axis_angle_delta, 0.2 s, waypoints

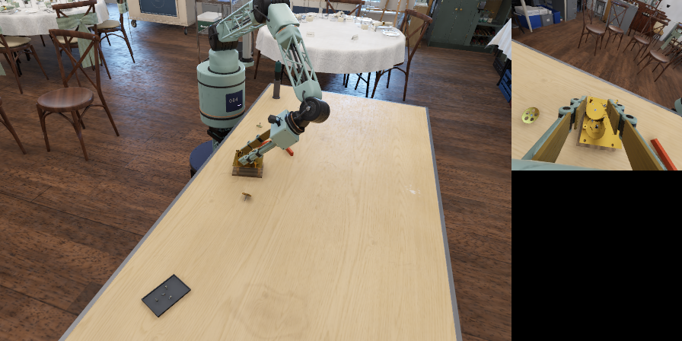R 780 -412 99, -58 -44 -68, -71 69 16, 52. Base. Camera 1686 -1122 867, -62 52 -59, 63 78 2

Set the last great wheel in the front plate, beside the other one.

position: 0.0 0.0 0.4; rotation: 0.20 -0.98 0.00 0.5
base: 0.0 0.0 0.0
